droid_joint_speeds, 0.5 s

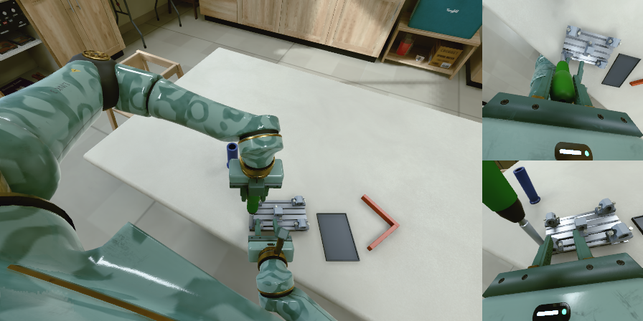R joints 21 4 -82 72 -36 -49 -80, 375 113 61, 77 45 -46, 50 -86 0, 39. L joints 74 41 -99 115 -140 94 80, 362 156 205, -1 0 -100, 50 -87 -1, 36. Torso joints 449. Base. Camera 98 38 719, 53 31 -79, 50 -87 0

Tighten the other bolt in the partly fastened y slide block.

[0.00, 0.00, 0.00, 0.00, 0.00, 0.00, 0.00, 0.65, 0.00, 0.00, 0.00, 0.00, 0.00, 0.00, 0.00, 0.76, 0.000, 0.000, 0.000, 0.000]
